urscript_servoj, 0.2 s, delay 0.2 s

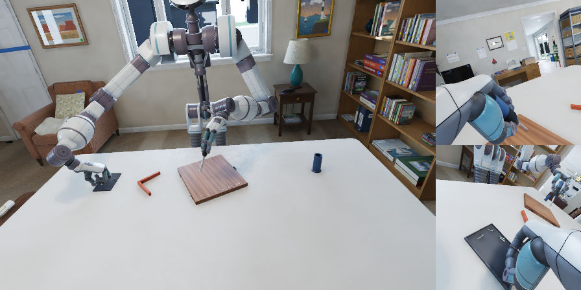R joints 41 50 -36 61 94 -92 -115, 575 -510 17, 0 1 -100, -31 95 1, 0, tips 24 50 133, 28 66 135, 8 56 79. L joints 7 28 -27 129 2 -54 45, 544 60 180, 36 -33 -87, -92 3 -39, 21, tips 23 -36 153, 34 -79 154, 10 -76 154. Torso joints 562. Base. Camera 1546 199 760, -87 -7 -49, -4 100 -9
servoj([0.7084, 0.8739, -0.6344, 1.0583, 1.6408, -1.5981, -2.0011]) # right
rq_move(255) # right
set_thumb([0.024, 0.050, 0.133]) # right
set_index([0.028, 0.066, 0.135]) # right
set_middle([0.008, 0.056, 0.079]) # right
servoj([0.1242, 0.4829, -0.4695, 2.2535, 0.0270, -0.9485, 0.7844]) # left
rq_move(210) # left
set_thumb([0.023, -0.036, 0.153]) # left
set_index([0.034, -0.079, 0.154]) # left
set_middle([0.010, -0.076, 0.154]) # left
set_torso([0.562])
set_base([0.000, 0.000, 0.0000])

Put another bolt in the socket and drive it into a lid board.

servoj([0.7218, 0.8630, -0.6476, 1.0399, 1.6243, -1.6103, -2.0261]) # right
set_thumb([0.025, 0.054, 0.131]) # right
set_index([0.029, 0.063, 0.133]) # right
set_middle([0.008, 0.055, 0.079]) # right
servoj([0.1239, 0.4841, -0.4690, 2.2550, 0.0293, -0.9484, 0.7848]) # left
rq_move(243) # left
set_thumb([0.027, -0.067, 0.142]) # left
set_index([0.030, -0.057, 0.146]) # left
set_middle([0.009, -0.068, 0.151]) # left
set_base([0.000, 0.000, -0.0001])
